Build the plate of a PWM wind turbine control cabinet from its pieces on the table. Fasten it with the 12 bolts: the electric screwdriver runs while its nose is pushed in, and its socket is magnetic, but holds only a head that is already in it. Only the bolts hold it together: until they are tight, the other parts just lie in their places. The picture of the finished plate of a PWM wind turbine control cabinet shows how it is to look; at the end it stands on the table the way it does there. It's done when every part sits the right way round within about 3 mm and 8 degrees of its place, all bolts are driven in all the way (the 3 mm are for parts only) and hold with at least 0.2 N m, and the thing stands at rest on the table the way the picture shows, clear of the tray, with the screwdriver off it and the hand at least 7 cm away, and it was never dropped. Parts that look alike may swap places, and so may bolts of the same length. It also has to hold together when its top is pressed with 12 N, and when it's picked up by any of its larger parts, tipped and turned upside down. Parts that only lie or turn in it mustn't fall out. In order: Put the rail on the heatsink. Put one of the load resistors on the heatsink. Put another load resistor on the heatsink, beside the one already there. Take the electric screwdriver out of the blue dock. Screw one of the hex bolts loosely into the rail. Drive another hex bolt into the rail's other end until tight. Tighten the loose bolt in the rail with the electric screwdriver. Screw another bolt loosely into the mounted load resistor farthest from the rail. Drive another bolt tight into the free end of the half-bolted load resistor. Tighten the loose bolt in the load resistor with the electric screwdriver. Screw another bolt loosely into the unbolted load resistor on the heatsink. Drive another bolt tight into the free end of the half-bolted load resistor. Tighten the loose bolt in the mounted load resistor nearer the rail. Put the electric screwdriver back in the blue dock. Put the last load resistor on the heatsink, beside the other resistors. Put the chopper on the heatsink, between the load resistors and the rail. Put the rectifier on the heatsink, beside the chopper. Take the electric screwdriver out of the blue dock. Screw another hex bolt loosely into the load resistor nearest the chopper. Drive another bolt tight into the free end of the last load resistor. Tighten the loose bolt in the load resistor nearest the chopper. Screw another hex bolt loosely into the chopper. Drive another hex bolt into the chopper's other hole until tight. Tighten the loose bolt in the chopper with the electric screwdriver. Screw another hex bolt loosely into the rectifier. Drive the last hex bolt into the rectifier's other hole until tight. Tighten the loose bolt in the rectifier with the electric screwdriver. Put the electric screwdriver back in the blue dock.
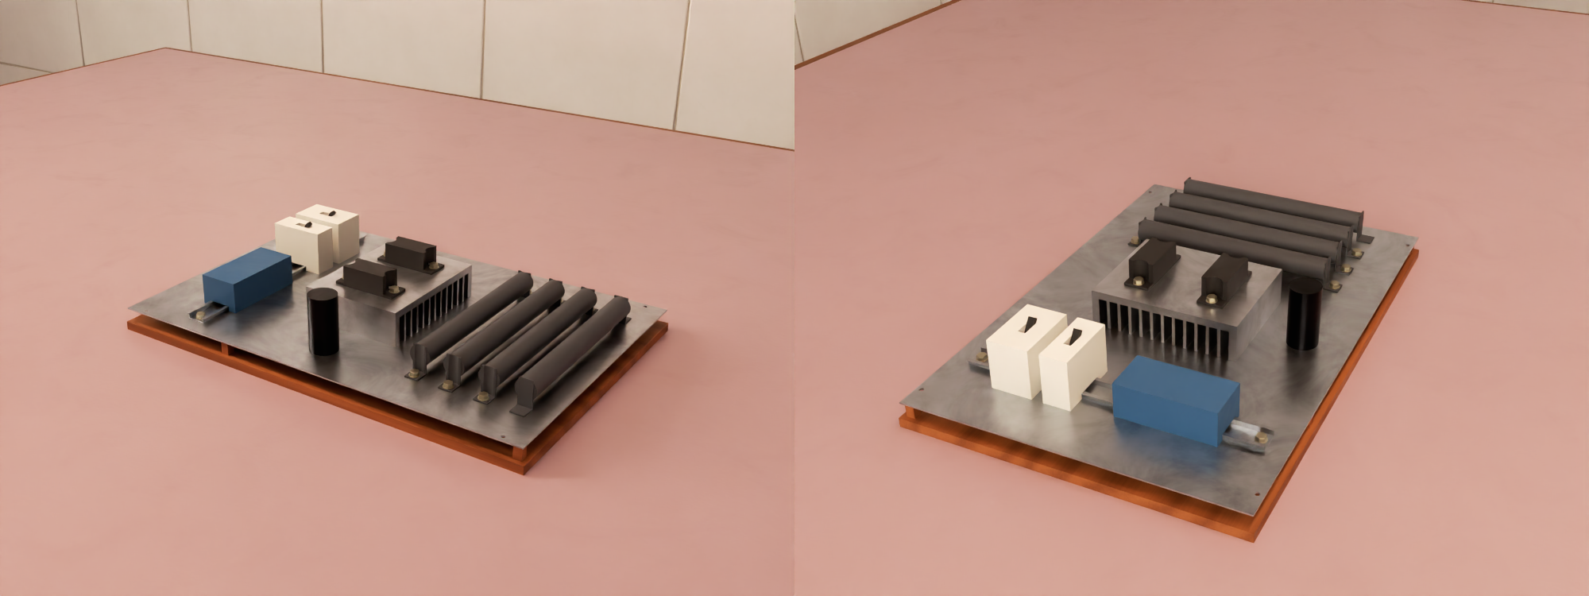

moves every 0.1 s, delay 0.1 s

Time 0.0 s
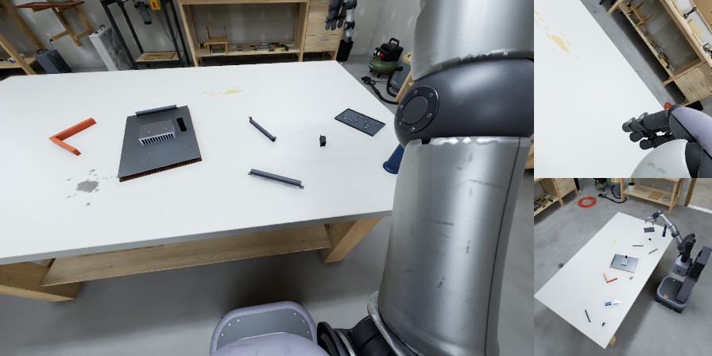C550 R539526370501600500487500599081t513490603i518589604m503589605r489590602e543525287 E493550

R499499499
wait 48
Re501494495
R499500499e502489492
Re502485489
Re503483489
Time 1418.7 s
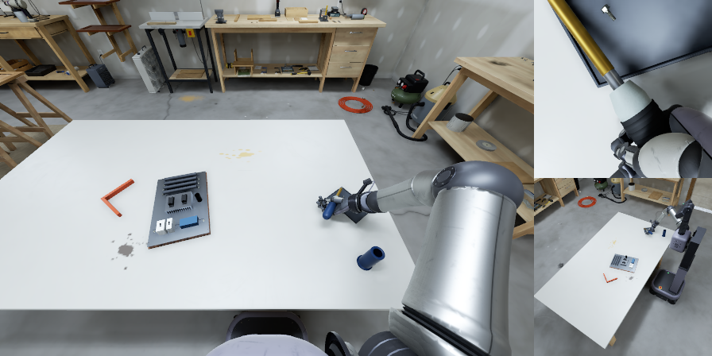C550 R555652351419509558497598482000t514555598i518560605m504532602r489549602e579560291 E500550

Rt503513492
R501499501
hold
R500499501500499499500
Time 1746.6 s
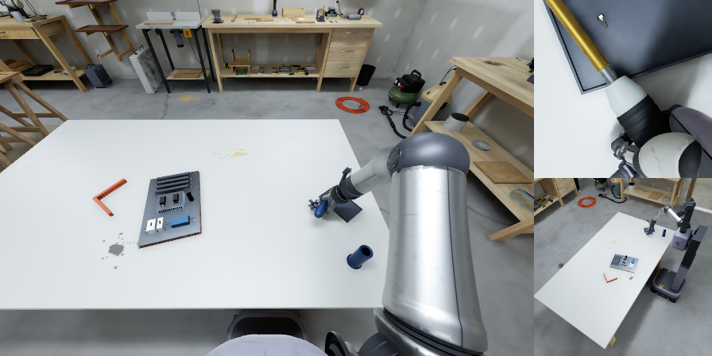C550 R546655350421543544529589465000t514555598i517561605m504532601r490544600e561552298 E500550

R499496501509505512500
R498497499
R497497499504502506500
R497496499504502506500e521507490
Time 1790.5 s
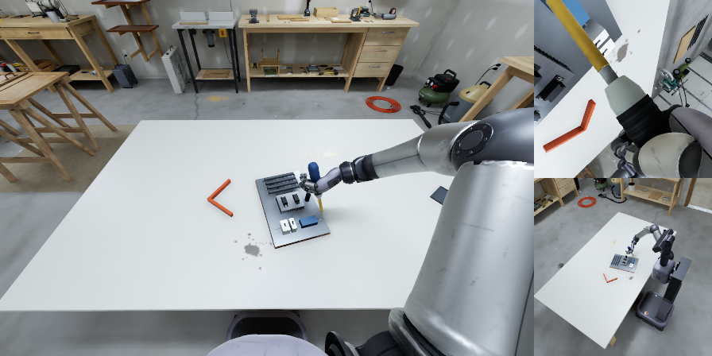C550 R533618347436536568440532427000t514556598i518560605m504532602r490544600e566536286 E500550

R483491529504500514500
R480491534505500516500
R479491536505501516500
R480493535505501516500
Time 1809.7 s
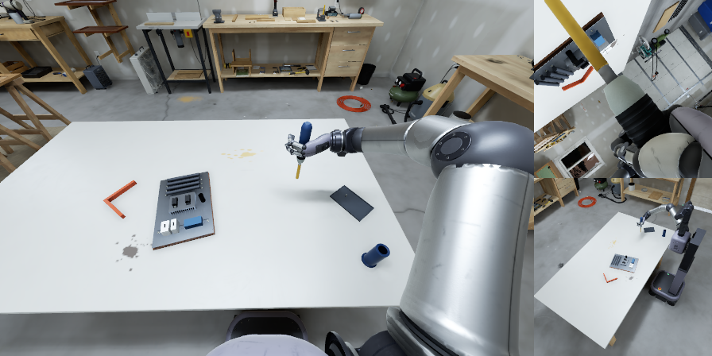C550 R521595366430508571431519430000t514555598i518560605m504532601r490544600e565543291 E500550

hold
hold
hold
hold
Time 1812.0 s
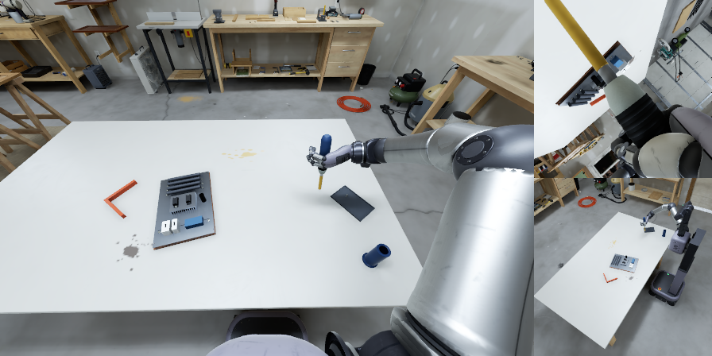C550 R542606363441521578426524438000t514555598i518560605m504532602r490544600e572542287 E500550

R554528488493511488500e514504494
R554529489494511488500
R553528489494511488500
R553528490494511488500
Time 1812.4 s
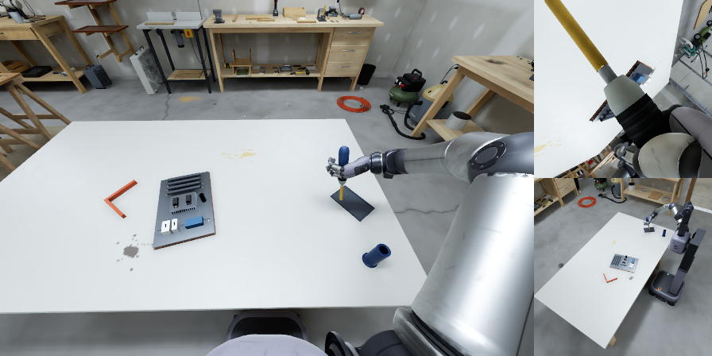C550 R560615359455533583422529445000t514555598i518560605m504532602r490544600e576543285 E500550

R552527491494511489500
R546524492494510490500
R538519493495508492500
R526512494497505494500
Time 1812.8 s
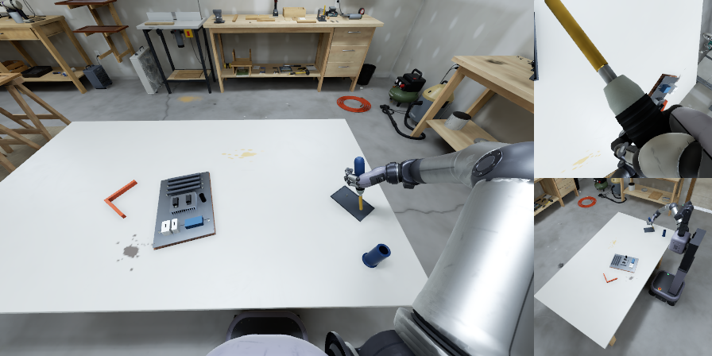C550 R577625357469543585419535453000t514555598i518560605m504532602r490544600e579546285 E500550

R515506496498503496500
hold
hold
hold
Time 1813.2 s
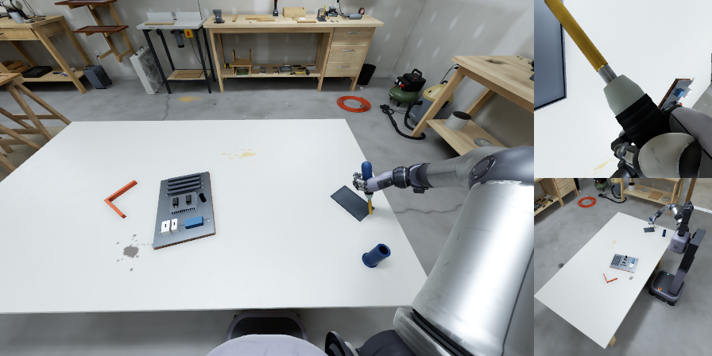C550 R584628356475547585419538455000t514555598i518560605m504532602r490544600e580548285 E500550

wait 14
R499499499
R499499499500500501500
R499499502502501502500
R499499506504502504500
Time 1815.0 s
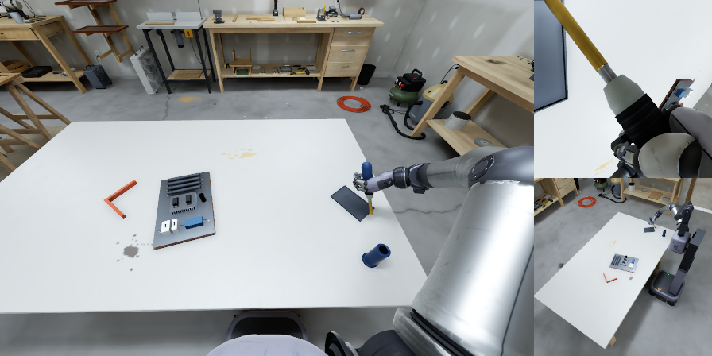C550 R584629356475547585419538455000t514555598i518560605m504532602r490544600e580548285 E500550

R500499512507503507500
R500500518510505510500
R501501522512506513500
R501500525514507514500
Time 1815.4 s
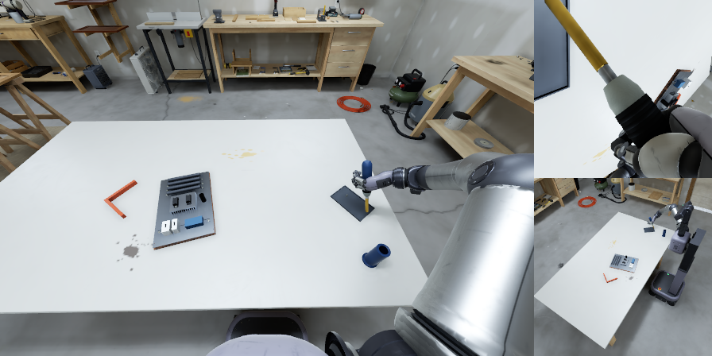C550 R585629359475539588415535460000t514555598i518560605m504532602r490544600e582552285 E500550

R501500526515507515500
R501499526515507515500
R501499523514506513500
R500498519511505511500
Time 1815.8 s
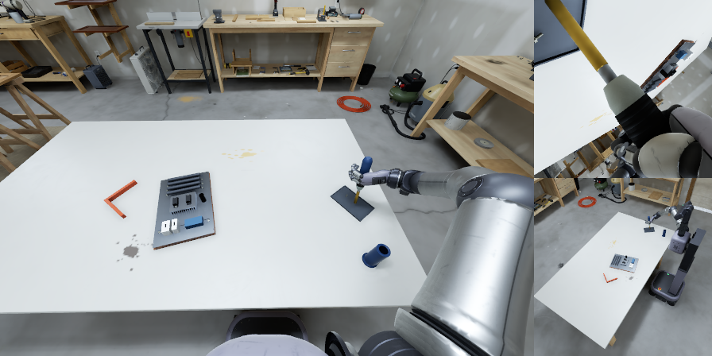C550 R585629368476521595408526471000t514555598i518560605m504532602r490544600e586562286 E500550

R500498512508504508500
R499498506
R499498502
hold
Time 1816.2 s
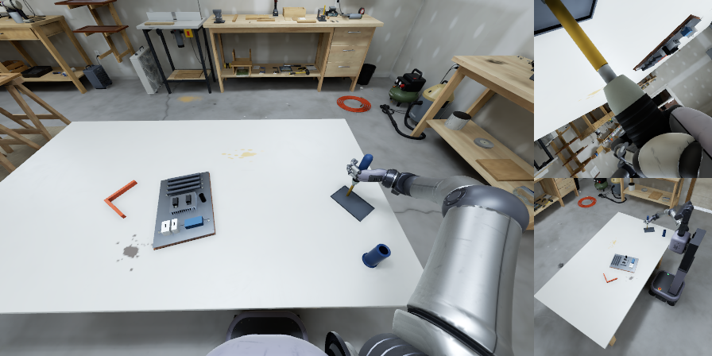C550 R585629373479509597404519478000t514555598i518560605m504532602r490544600e587570287 E500550

hold
hold
hold
hold
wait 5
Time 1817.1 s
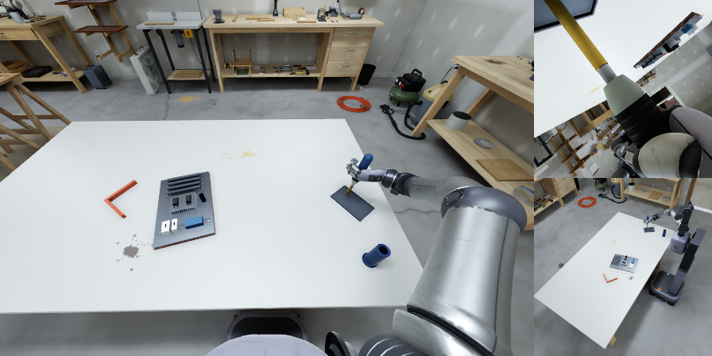C550 R585629373480508598404519479000t514555598i518560605m504532602r490544600e587570287 E500550

hold
R499499499t501509495
hold
R499500500
R499501500t501511494
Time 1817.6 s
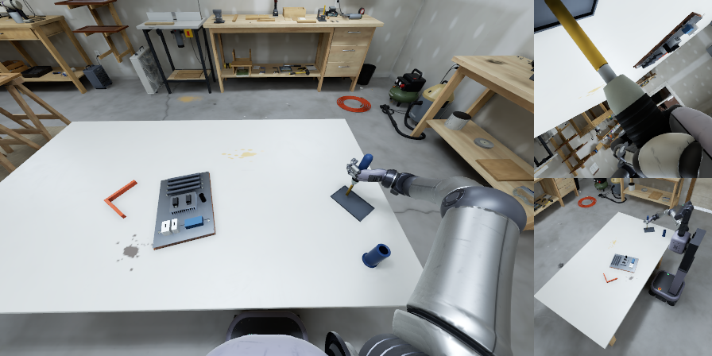C550 R585629373480508598404519479000t514555599i518560605m504532602r490544600e587570287 E500550

hold
R499501499
R500501499500501500500t501512493
R500501499500503500500t501513492
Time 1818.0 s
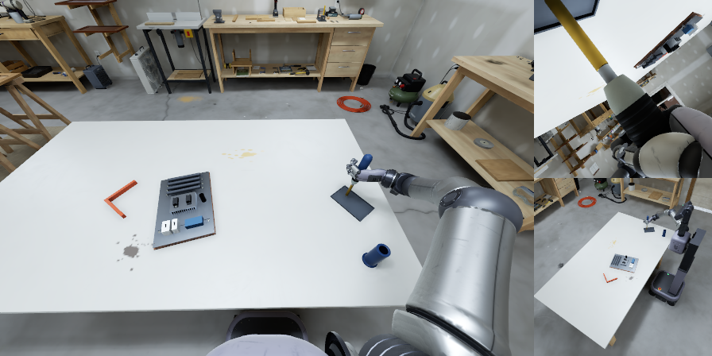C550 R585629374480508598404519479000t514553599i518560605m504532602r490544600e587571288 E500550

R502501499500508500500
R504500499500515500500t501511493e510487488
R506500499500520500500
R506500498500523500500t501510494
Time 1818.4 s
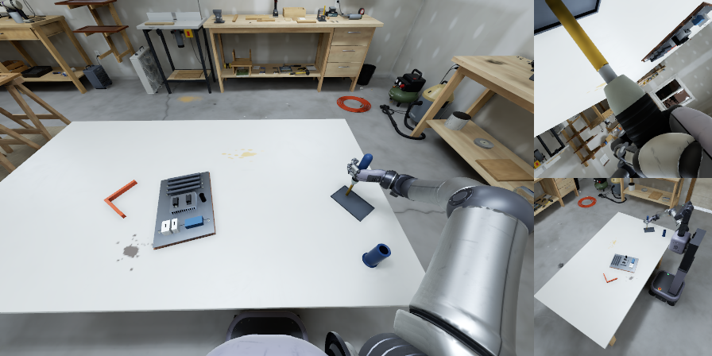C550 R587629374490508599402519488000t514555598i518560605m504532602r490544600e588568287 E500550

R506500497500524499500
R505500497500525499500
R505500496500525500500
R505500496500525500500
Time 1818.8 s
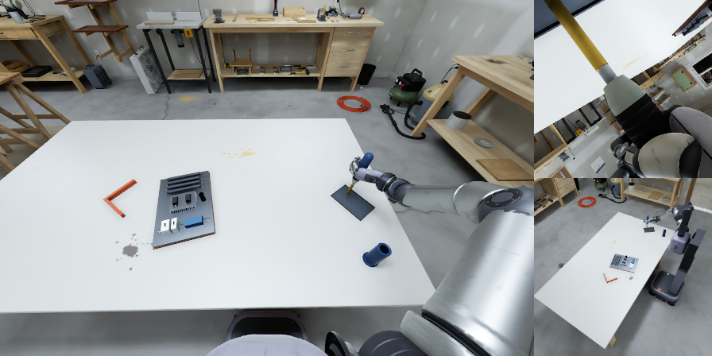C550 R590628374516508598403519515000t514555598i518560605m504532602r490544600e592562281 E500550

R505500496500525500500
R504499495500524500500e509499490
R503499495499524500500
R503499494499524500500
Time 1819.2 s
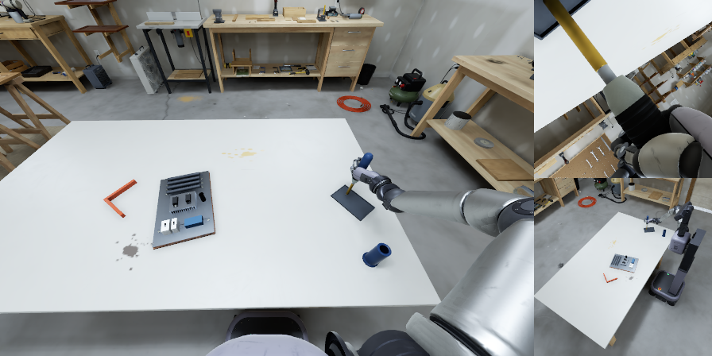C550 R592628372542507590411518541000t514555598i518560605m504532602r490544600e595561276 E500550

R503500494499522499500
R503499494499518499500
R502499496500513499500e496498505
hold
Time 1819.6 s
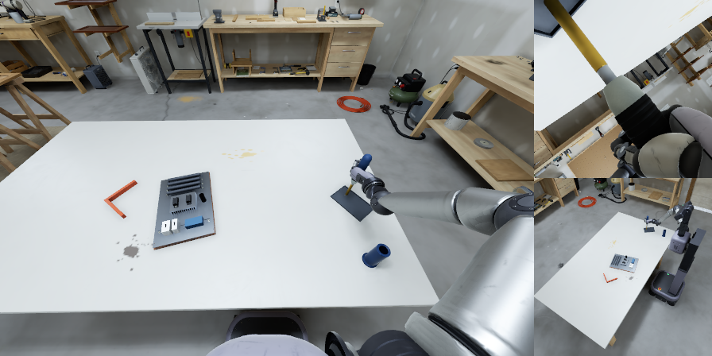C550 R594629370562508578422519560000t514555598i518560605m504532602r490544600e594560277 E500550

R500497499
R499495499
R499495500
R499495500
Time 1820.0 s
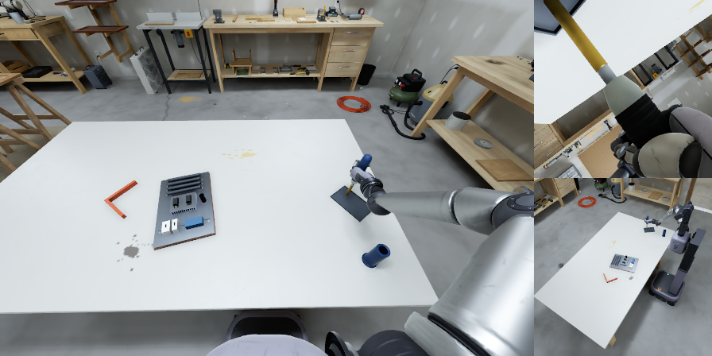C550 R594629370565507575425519563000t514555598i518560605m504532602r490544600e594560278 E500550

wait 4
R499498499500500501500
hold
hold
R498497499500499500500i499493498
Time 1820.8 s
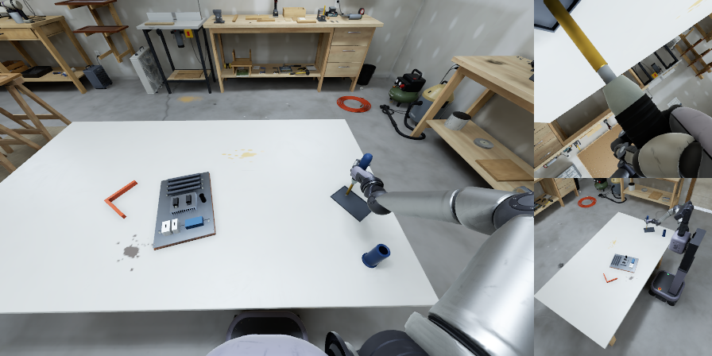C550 R595629370565507575425519563000t514555598i518560605m504532602r490544600e594560277 E500550

R498497500500497500500
R497497501500493500500
R496498502500487501500
R495498503500481501500
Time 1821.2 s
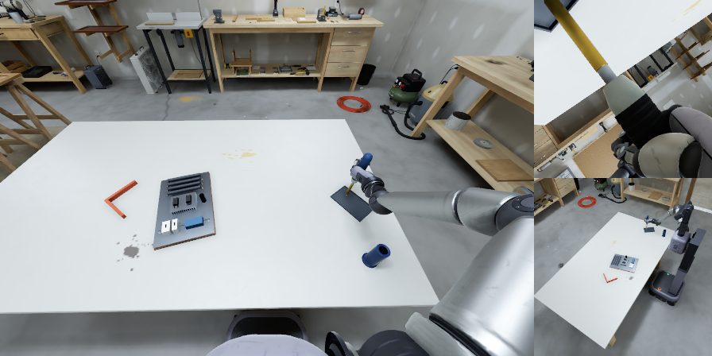C550 R594628370562507578422519560000t514555598i517560604m504532602r490544600e594560277 E500550

R494498504500477500500
R494499503499476500500
R494499503499476500500
R494499502499476500500
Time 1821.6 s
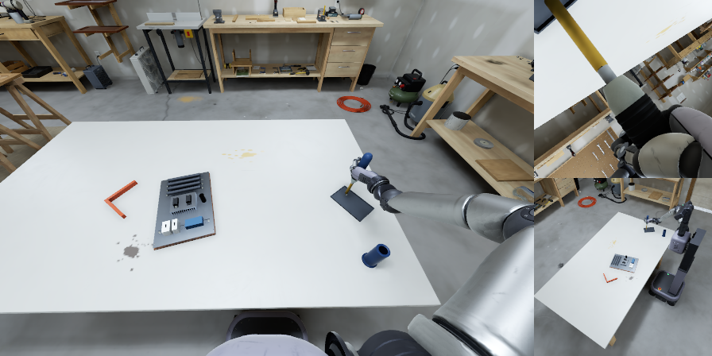C550 R592628372541507591410518540000t514555598i517560604m504532602r490544600e597563274 E500550

R493500502499475500500
R493500501499475500500
R492500501499474500500
R491500500499475500500
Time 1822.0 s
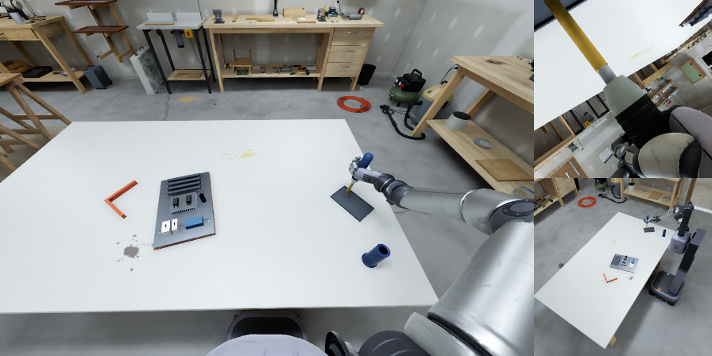C550 R590628374516507598403518514000t514555598i517560604m504532602r490544600e595564277 E500550

R491499500500475500500m500497498
R491499500500476500500
R493498500499481500500
R494498499499486500500
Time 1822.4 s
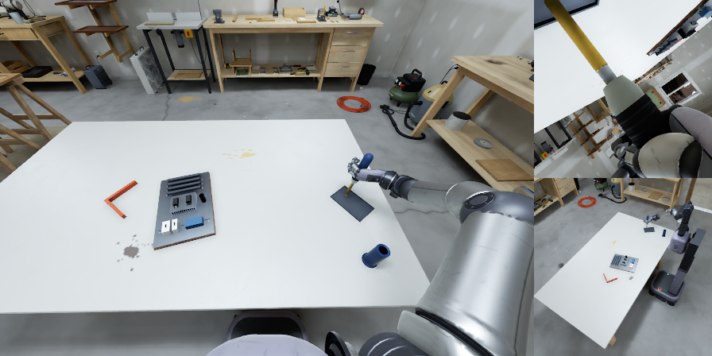C550 R587628374489507599402518488000t514555598i517560604m504532601r490544600e591568283 E500550

R496499498m500497499
hold
R498501498
R499502498
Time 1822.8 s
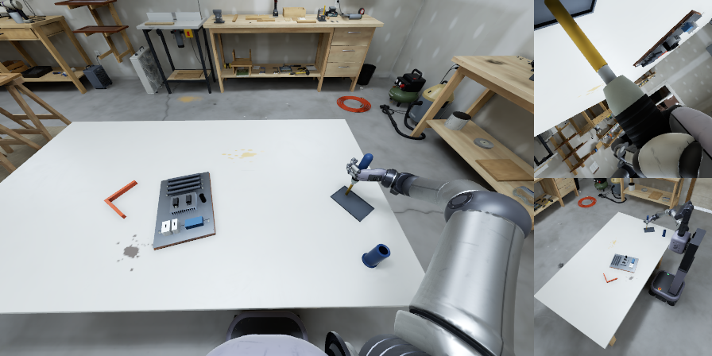C550 R585629374480508598404518479000t514555598i517560604m504532602r490544600e589571286 E500550

R499502499500500499500
R500501499500501499500
R501500499500503499500
R502500499500507500500e507495492
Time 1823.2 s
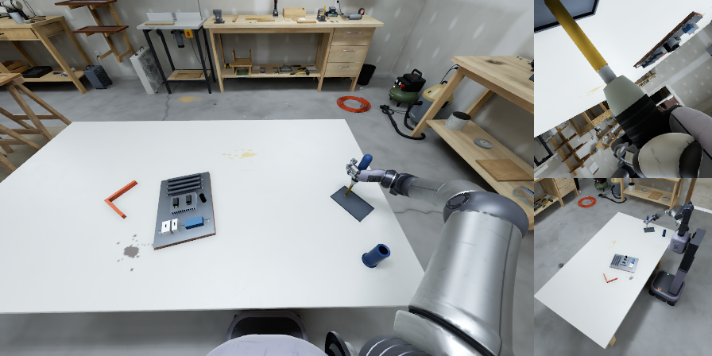C550 R585630374480508598404519479000t514555598i517560604m504532602r490544600e589572286 E500550

R504500499500514500500
R505499499500519500500
R506499497500523500500
R505499497500524500500
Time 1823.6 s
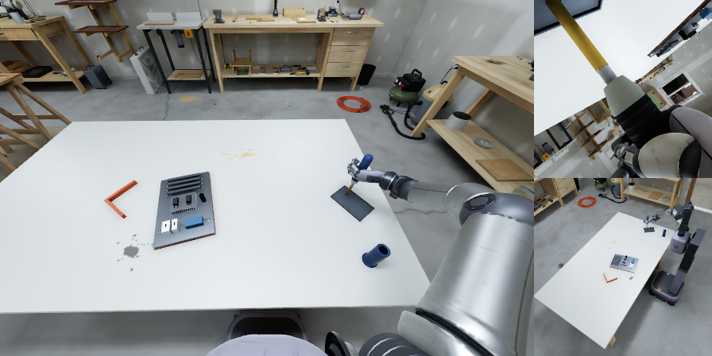C550 R587629374495508600402519494000t514555598i517560604m504532602r490544600e591569283 E500550

R505500497500524500500
R505500496499524500500
R505500495499524500500m500496497
R504499495499524500500
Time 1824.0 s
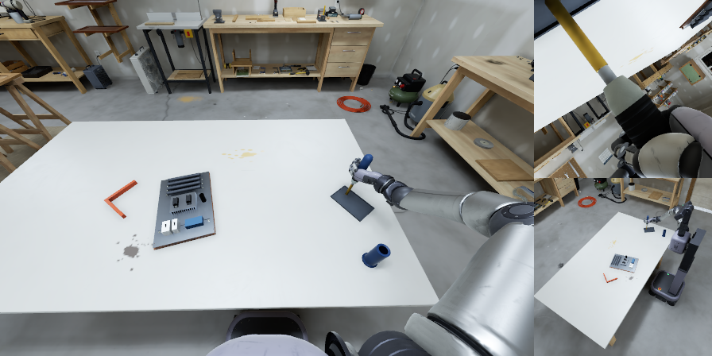C550 R591629373522507597404519521000t514555598i517560604m504532602r490544600e596565277 E500550

R504499495499524500500
R504499495499524500500m500497499
R503499494499524500500e500499500
R503499494499523499500
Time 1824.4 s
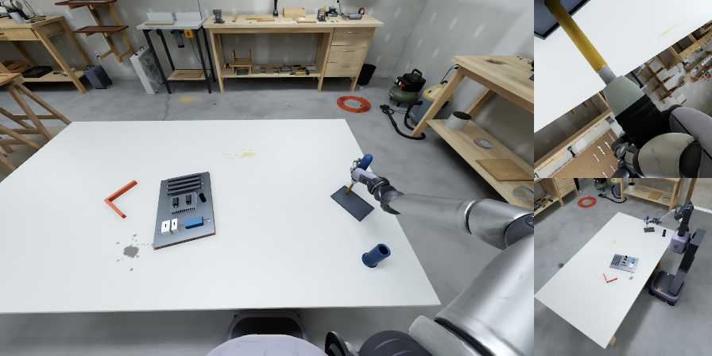C550 R593629372547508588413518545000t514555598i517560604m504532601r490544600e599565272 E500550

R503499495499519499500
R503499496499514499500m500496497
Ri500494499
R500498498500504500500
